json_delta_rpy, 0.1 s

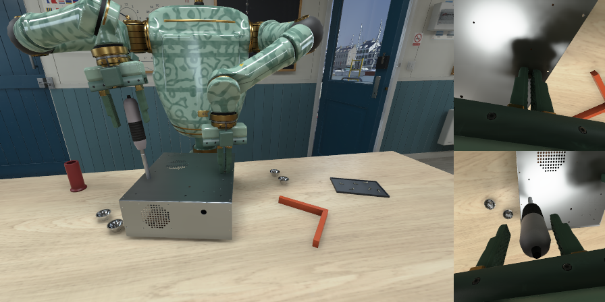R 462 -186 262, 0 12 -99, 0 99 12, 58. L 460 32 118, 0 0 -100, -1 100 0, 6. Base. Camera 981 -32 364, -93 13 -35, 14 99 -1

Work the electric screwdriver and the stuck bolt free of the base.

{"left": {"grip": 0.03}}
